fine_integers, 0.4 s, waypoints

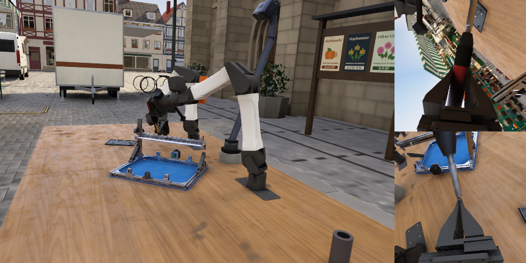R 260 -273 86, 27 77 -57, 91 -40 -12, 2. L 320 -181 204, 55 -80 -24, 53 56 -64, 31. Camera 655 1112 408, -39 -90 -21, -92 39 5
26030,-27327,8571,-20178,-12255,-9472,243,31979,-18061,20428,2503,19625,-11597,3098

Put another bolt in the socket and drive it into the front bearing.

26237,-27174,8618,-20239,-12307,-9489,0,31991,-18078,20481,2495,19621,-11593,2098
